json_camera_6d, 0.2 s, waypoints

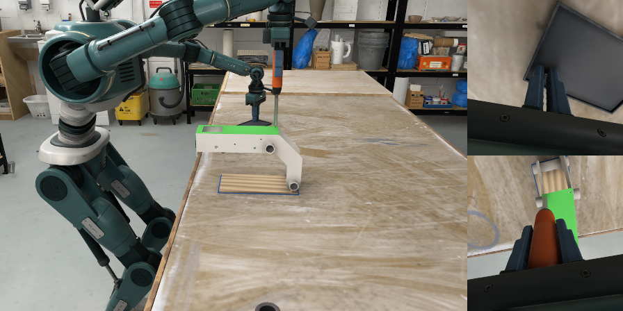R 124 -238 1116, 0 92 39, -4 39 -92, 29. L 99 -167 1793, 0 92 39, -50 34 -80, 6. Base. Camera 560, 0 -92 -39
{"right": {"position": [0.124, -0.238, 1.116], "rotation": [0.999, 0.014, -0.035, -0.038, 0.387, -0.921], "gripper": 0.029}, "left": {"position": [0.099, -0.167, 1.793], "rotation": [0.869, 0.194, -0.456, -0.495, 0.339, -0.800], "gripper": 0.006}, "base": [0.000, 0.000, 0.000]}

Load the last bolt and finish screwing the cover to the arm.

{"right": {"position": [0.124, -0.237, 1.116], "rotation": [0.999, 0.015, -0.034, -0.037, 0.386, -0.922], "gripper": 0.000}, "left": {"position": [0.100, -0.173, 1.789], "rotation": [0.868, 0.195, -0.456, -0.496, 0.339, -0.799], "gripper": 0.000}, "base": [0.000, 0.000, 0.000]}
